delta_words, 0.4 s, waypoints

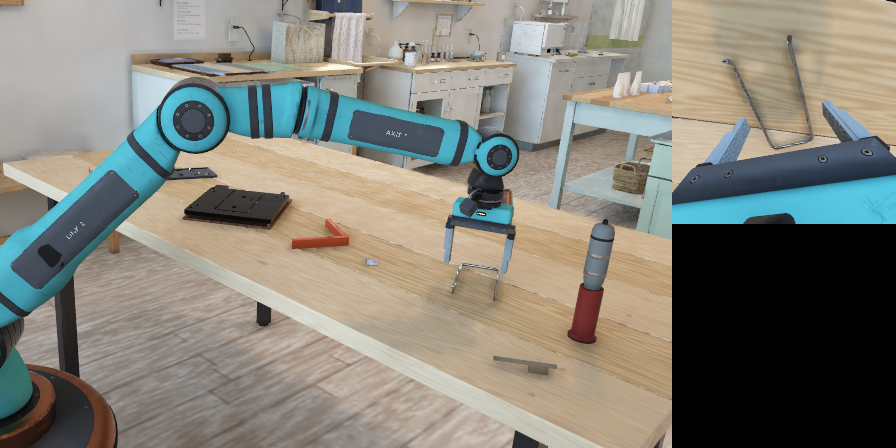R 312 493 1267, 0 100 0, -94 0 34, 102. Base. Camera 1297, 2 32 95, 100 -7 0

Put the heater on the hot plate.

R right 9 down 27 away 1 ccw 4
